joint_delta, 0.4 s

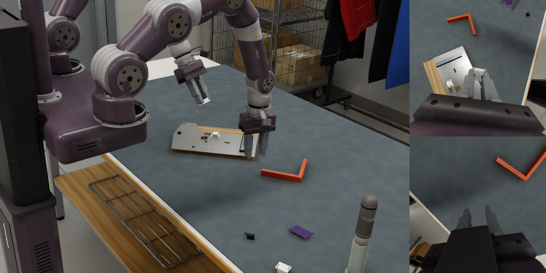R joints 4 50 10 98 0 21 -77, 470 -216 153, 1 0 -100, 96 -28 1, 35. L joints 0 33 31 92 70 32 36, 487 75 217, 17 -50 -85, -98 -18 -9, 19. Torso joints 807. Base. Camera -415 -1152 845, 53 72 -45, 81 -59 2

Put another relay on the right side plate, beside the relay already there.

L490520516443411479320494
